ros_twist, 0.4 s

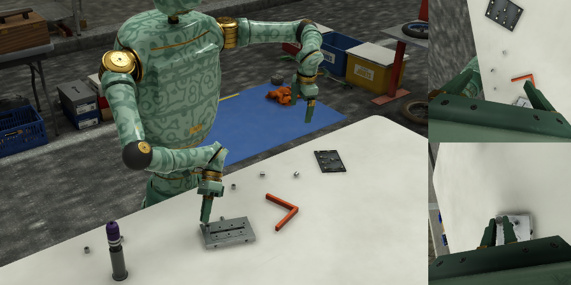R 416 -204 79, 34 -56 -76, -78 28 -56, 15. L 410 271 292, -8 0 -100, 90 -44 -7, 110. Base. Camera 1321 -991 1132, -62 57 -54, 68 73 -1

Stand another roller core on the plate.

right_twist: {linear: {x: 0.065, y: 0.030, z: -0.015}, angular: {x: -0.69, y: 1.08, z: 0.68}}
right_gripper: {position: 0.000}
left_twist: {linear: {x: 0.000, y: 0.000, z: 0.000}, angular: {x: 0.00, y: 0.00, z: 0.00}}
left_gripper: {position: 0.110}
cmd_vel: {linear: {x: 0.000, y: 0.000}, angular: {z: 0.000}}
